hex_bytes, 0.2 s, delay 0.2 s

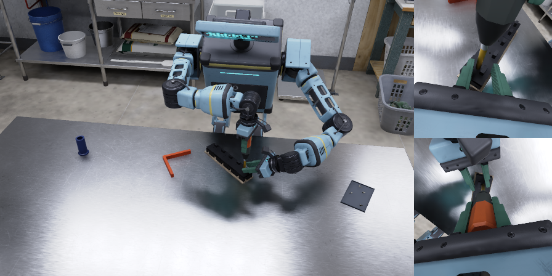R 157 964 1185, 0 100 0, -47 0 -88, 33. L 169 1078 1187, -76 50 41, 47 0 88, 33. Base. Camera 1133, 0 61 79, 100 0 0

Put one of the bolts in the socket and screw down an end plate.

7E87F97FE800800800FF6800800800800800800B39800800800
